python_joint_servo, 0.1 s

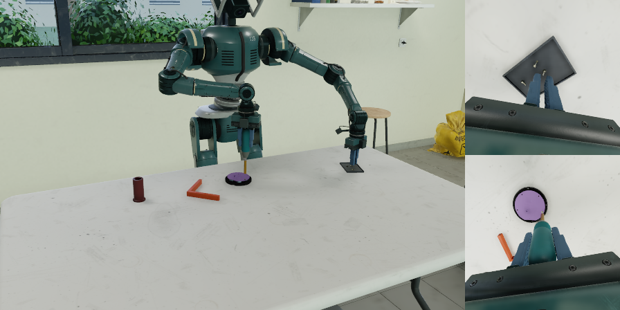R joints 70 34 -86 98 -107 85 -76, 450 -125 937, 0 0 -100, 63 77 0, 33. L joints 53 52 -81 65 -102 62 -147, 478 413 789, 0 -1 -100, -33 94 0, 9. Torso joints 489. Base. Camera 1942 -876 1491, -85 40 -34, 42 91 1
right.servo_j([1.228, 0.594, -1.502, 1.716, -1.871, 1.486, -1.331])
right.gripper.move(0.033)
left.servo_j([0.928, 0.903, -1.418, 1.131, -1.783, 1.081, -2.559])
left.gripper.move(0.009)
torso.move(0.489)
base.move(0.000, 0.000, 0.000)

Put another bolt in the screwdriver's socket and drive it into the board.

right.servo_j([1.229, 0.594, -1.501, 1.718, -1.870, 1.487, -1.330])
right.gripper.move(0.015)
left.servo_j([0.914, 0.878, -1.420, 1.088, -1.780, 1.060, -2.577])
